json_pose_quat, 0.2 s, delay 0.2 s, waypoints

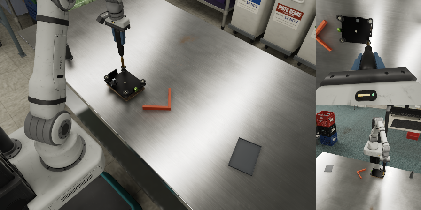R 559 252 218, 0 0 -100, -15 99 0, 34. Base. Camera -43 -594 923, 47 46 -75, 70 -72 -1
{"arm": {"position": [0.559, 0.252, 0.218], "rotation": [0.002, 0.077, -0.997, 0.000], "gripper": 0.034}, "base": [0.000, 0.000, 0.000]}

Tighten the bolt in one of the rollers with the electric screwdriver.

{"arm": {"position": [0.558, 0.253, 0.214], "rotation": [-0.002, 0.079, -0.997, 0.000], "gripper": 0.000}}
